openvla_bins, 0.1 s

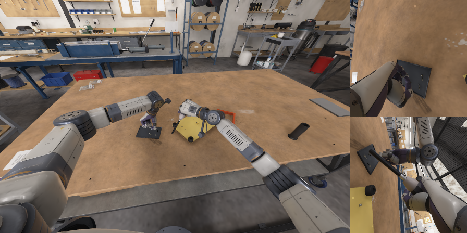R 43 -42 702, -23 -11 97, -90 -36 -26, 0, tips 35 64 103, 21 38 67, 6 37 67, -9 32 63, -22 31 61. L -139 85 720, 12 95 30, 70 13 -70, 0, tips 18 -41 105, 19 -54 107, 6 -45 63, -10 -43 56, -22 -42 51. Base. Head 12 42. Camera 583, 0 -74 -67

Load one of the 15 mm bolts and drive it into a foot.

128 128 128 128 128 128 0 128 128 128 128 128 128 128 128 128 128 128 128 128 128 128 129 131 126 123 148 134 0 128 128 128 128 128 128 128 128 128 128 128 128 128 128 128 128 128 128 128 128
